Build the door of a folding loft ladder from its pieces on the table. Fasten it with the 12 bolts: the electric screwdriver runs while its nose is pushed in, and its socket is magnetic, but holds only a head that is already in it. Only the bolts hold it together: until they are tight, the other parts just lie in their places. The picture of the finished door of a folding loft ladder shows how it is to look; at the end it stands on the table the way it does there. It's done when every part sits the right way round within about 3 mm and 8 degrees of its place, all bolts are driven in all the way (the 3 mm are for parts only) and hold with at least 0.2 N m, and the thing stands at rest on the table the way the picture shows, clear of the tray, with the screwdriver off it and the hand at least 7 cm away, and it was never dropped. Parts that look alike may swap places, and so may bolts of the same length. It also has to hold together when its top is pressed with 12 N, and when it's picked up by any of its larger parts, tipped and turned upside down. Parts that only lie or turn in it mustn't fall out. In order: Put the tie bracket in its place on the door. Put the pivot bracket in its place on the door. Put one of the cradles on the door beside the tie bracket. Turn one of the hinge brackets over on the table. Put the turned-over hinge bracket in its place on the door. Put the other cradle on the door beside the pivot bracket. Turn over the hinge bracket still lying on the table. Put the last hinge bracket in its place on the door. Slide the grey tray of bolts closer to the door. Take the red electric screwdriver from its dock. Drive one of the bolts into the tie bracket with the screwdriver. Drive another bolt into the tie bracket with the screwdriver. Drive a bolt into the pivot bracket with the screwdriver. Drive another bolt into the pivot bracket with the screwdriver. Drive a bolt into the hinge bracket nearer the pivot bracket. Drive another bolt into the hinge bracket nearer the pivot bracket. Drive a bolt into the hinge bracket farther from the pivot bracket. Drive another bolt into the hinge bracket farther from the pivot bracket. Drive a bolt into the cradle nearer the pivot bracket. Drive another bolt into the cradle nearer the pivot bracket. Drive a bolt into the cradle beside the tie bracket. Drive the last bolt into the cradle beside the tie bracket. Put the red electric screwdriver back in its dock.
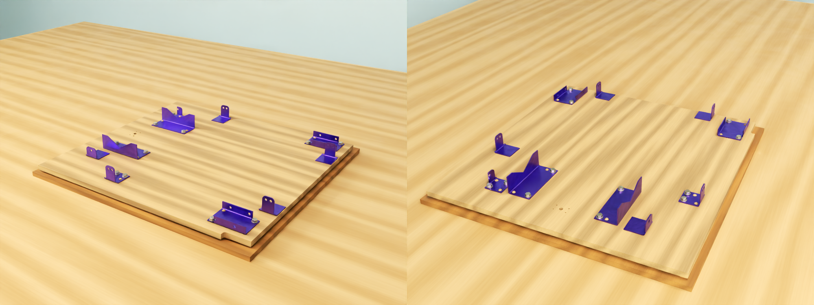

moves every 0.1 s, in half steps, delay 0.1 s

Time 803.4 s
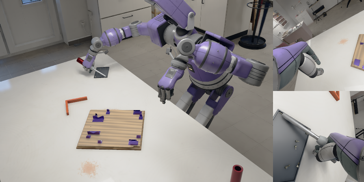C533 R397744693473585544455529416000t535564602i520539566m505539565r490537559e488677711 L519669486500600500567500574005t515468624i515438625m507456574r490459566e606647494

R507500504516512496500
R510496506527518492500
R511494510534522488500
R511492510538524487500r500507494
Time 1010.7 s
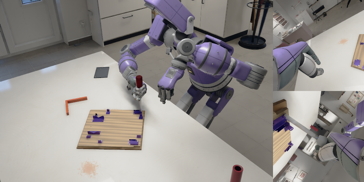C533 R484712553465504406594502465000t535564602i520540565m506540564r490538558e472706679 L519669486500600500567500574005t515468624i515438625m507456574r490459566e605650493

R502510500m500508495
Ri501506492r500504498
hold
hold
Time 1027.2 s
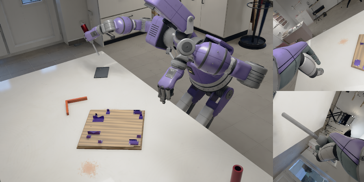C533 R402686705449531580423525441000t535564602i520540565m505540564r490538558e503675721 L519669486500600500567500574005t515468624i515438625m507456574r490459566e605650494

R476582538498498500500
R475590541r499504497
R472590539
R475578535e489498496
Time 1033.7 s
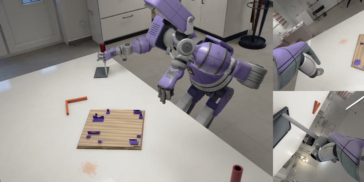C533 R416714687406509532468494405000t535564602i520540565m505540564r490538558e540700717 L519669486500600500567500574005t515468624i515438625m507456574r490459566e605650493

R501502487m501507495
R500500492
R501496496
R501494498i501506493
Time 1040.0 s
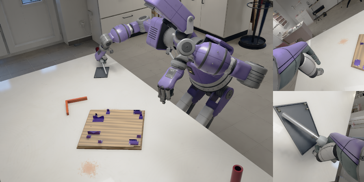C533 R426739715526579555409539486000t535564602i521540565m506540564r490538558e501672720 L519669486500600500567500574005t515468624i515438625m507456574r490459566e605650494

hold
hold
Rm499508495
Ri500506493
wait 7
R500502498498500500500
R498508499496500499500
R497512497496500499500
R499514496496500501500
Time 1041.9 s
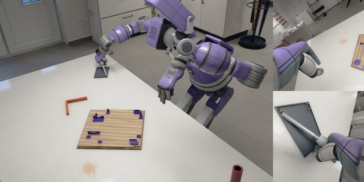C533 R425743714526581553409539485000t535564602i520540565m505540564r490538558e500672720 L519669486500600500567500574005t515468624i515438625m507456574r490459566e605650494

R505502497
Ri501507494m501508495
R503500497
R501500496
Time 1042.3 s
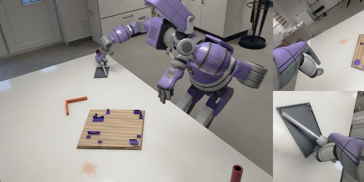C533 R426743714526581552409539485000t535564602i520540565m505540564r490538559e501673720 L519669486500600500567500574005t515468624i515438625m507456574r490459566e605650494

R499500496500498502500e498492500
R497502497499494506500
R493502496496490517500
R488504494492484528500m499508495
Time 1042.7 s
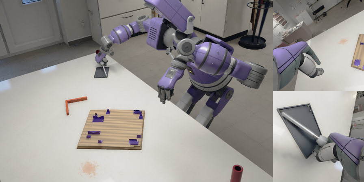C533 R426743713524582552409537484000t535564602i520540565m506540564r490538559e501672720 L519669486500600500567500574005t515468624i515438625m507456574r490459566e605650494

R487504495490478535500
R487504497488478538500
R487502495487478540500
R486500493487476540500
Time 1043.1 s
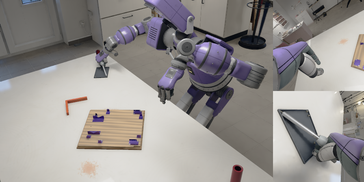C533 R422745712499589546406515470000t535564602i520540565m505540564r490538559e511676723 L519669486500600500567500574005t515468624i515438625m507456574r490459566e605650494

R486500493489476540500
R484500493489476540500
R484500493487476540500
R486500493487476540500
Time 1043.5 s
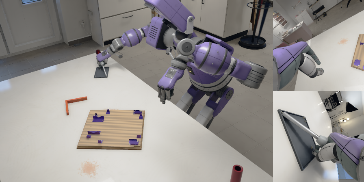C533 R417745710469588535411486456000t535564602i520541565m505540564r490538558e521682724 L519669486500600500567500574005t515468624i515438625m507456574r490459566e605650494

R488500494491480533500
R493498497495486522500r499503496
R499498502500494508500i500506493
R503498505505502495500
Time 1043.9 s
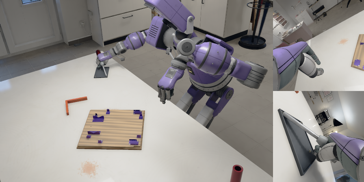C533 R414744709446581522423463448000t535564602i521541565m505540564r490537558e525686723 L519669486500600500567500574005t515468624i515438625m507456574r490459566e605650494

R510496506511512477500
R518492506517522459500e471458509
R524492505522528446500
R525494502523532441500m501508495
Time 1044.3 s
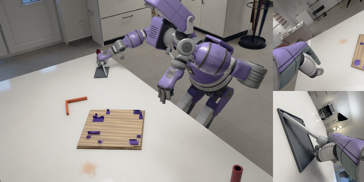C533 R416744711462587532414479453000t535564602i520540565m505540564r490537558e523682724 L519669486500600500567500574005t515468624i515438625m507456574r490459566e605650494

R526494504523534439500r500503497
R524496505521532442500
R519496504517528451500i501506493
R513496501513518468500
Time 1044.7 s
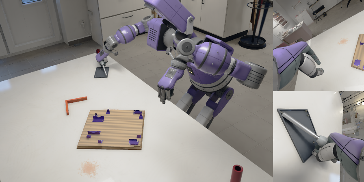C533 R423744713508587549406523475000t535564602i520540565m506540564r490537558e507673723 L519669486500600500567500574005t515468624i515438625m507456574r490459566e605650493

R508498500508510482500
hold
R498502499499496504500m499508495r499503498
R493504496494490518500
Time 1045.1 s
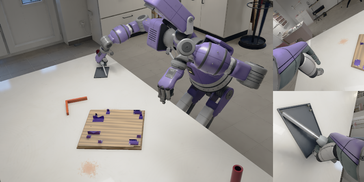C533 R426743713527581552409539486000t535564602i520540564m506540564r490537558e500671720 L519669486500600500567500574005t515468624i515438625m507456574r490459566e605650493

R489504496492484527500
R487506497489480533500r500503497
R485504497488478538500
R485504497487478540500
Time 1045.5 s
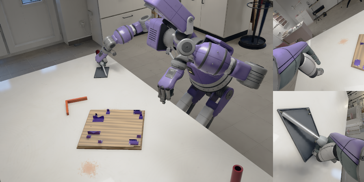C533 R423744712508587549406523475000t535564602i520540564m505540564r490538559e507673722 L519669486500600500567500574005t515468624i515438625m507456574r490459566e605650494

R485500495487476540500e553520508
R485500495487476540500
R484498493487476540500
R484498493487476540500i501507494
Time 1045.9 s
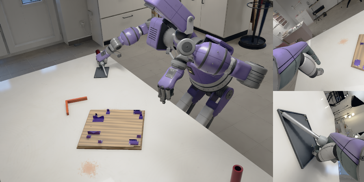C533 R418745711477589539409494460000t535564602i520540564m505540564r490538558e518678724 L519669486500600500567500574005t515468624i515438625m507456574r490459566e605650494

R486498493489476540500
R487498495488478536500
R489494498491484525500
R493490504497492513500
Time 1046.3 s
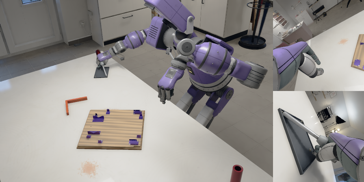C533 R414745709450583525421467448000t535564602i521541564m505540564r490538558e524684723 L519669486500600500567500574005t515468624i515438625m507456574r490459566e605650494

R496484509m501508496
R495476515
R492470518
R491470516m500508496
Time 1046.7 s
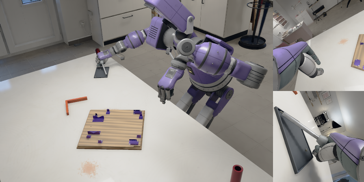C533 R412742711444580522425462446000t535564602i521541564m506540564r490538558e524682724 L519669486500600500567500574005t515468624i515438625m507456574r490459566e605650494

R494476512
hold
hold
R500498500i500507494
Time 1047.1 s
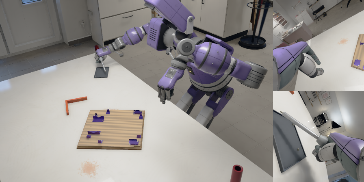C533 R411737713444580522425462446000t535564602i521541564m506540564r490538558e522677725 L519669486500600500567500574005t515468624i515438625m507456574r490459566e605650494

Rr500502498
hold
Rm499508495
hold
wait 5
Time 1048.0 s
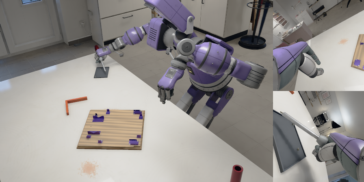C533 R411737713444580522425462446000t535564602i520541565m505540564r490538558e522677725 L519669486500600500567500574005t515468624i515438625m507456574r490459566e605650494

Ri501506493
hold
Rm501508496
hold
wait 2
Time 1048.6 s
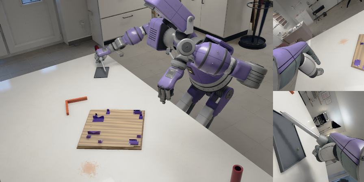C533 R411737713444580522425462446000t535564602i520541564m506540564r490538558e522677725 L519669486500600500567500574005t515468624i515438625m507456574r490459566e605650494

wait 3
Ri501507494
Rm499507495
Rr499502497
hold
hold
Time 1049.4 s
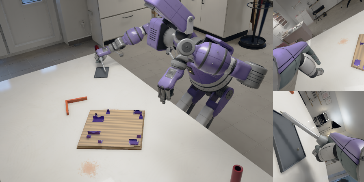C533 R411737713444580522425462446000t535564602i521541564m505540564r490538558e522677725 L519669486500600500567500574005t515468624i515438625m507456574r490459566e605650494

hold
Rr500502498
hold
hold
hold
Rm501508496
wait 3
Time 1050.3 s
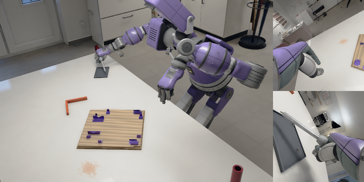C533 R411737713444580522425462446000t535564602i521541564m506540564r490538558e522677725 L519669486500600500567500574005t515468624i515438625m507456574r490459566e605650494

hold
hold
hold
hold
Rm499508496
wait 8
R503496495
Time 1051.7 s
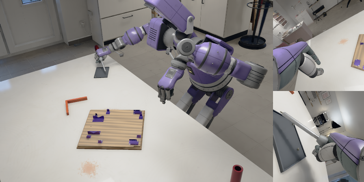C533 R411737713444580522425462446000t535564602i521541564m505540564r490538558e522677725 L519669486500600500567500574005t515468624i515438625m507456574r490459566e605650494

R509490486502496500500m501507495e512508499
R514482470504492501500 Le500502500
R521470448507486503500r500502498
R523462429510482506500i500507494
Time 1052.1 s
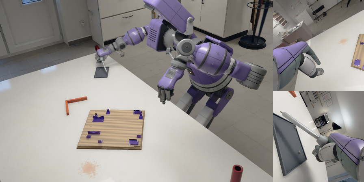C533 R413735709443579521427463443000t535564602i521541564m506540564r490538558e525679725 L519669486500600500567501574005t515468624i515438625m507456574r490459566e605651493

R521462413513478505500
R514458400514476507500
R512464393514474507500
R511470397512474507500
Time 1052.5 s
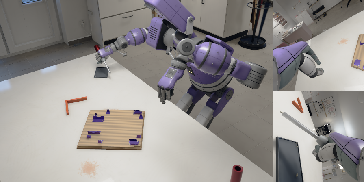C533 R416727690436574519439466428000t535564602i520541564m506540564r490538558e529683724 L519669486500600500567500574005t515468624i515438625m507456574r490459566e605650494

R509470395511474510500m499508496
R506470394511474510500
R505470390511474510500
R505470390511474510500
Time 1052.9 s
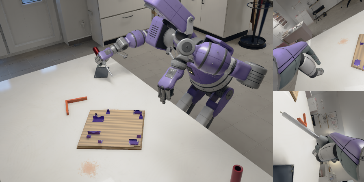C533 R418721668428568513456469416000t535564602i520541565m505540564r490538559e526687723 L519669486500600500567500574005t515468624i515438625m507456574r490459566e605650494

R503468390511474512500
R503472390511474512500i501506493
R503474388509474512500
R504476392507474511500
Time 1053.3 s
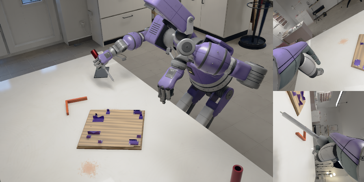C533 R418715645420560504475473407000t535564602i520541564m505540564r490538559e514690720 L519669486500600500567500574005t515468624i515438625m507456574r490459566e605650494

R505478390507474511500
R507482396507476513500m501507495r500502497
R504482403505478513500
R502482413504478509500
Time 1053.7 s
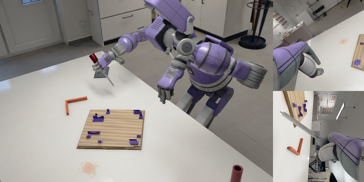C533 R419710622415552493493477403000t535564602i520541564m506540564r490538558e498689715 L519669486500600500567500574005t515468624i515438625m507456574r490459566e605650494

R502484419504480509500i501507494
R504486427504480509500e451504464
R503486423502480510500
R502486413503476512500
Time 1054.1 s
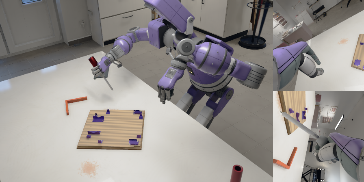C533 R419706605413546483509481402000t535564602i521541564m506540564r490537558e485686708 L519669486500600500567500574005t515468624i515438625m507456574r490459566e605650494

R503486399503474514500
R504484392501472514500m499508496
R505484390501472514500r499502498
R505484388502470516500
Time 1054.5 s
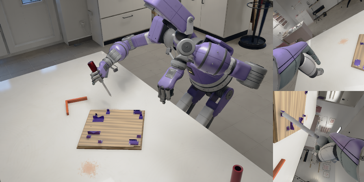C533 R419703584413537469528485405000t535564602i521541564m505540564r490537558e475695695 L519669486500600500567500574005t515468624i515438625m507456574r490459566e605650494

R504488386500470516500
R505492388500470516500
R504494394500470516500
R502494393498468517500r500502498
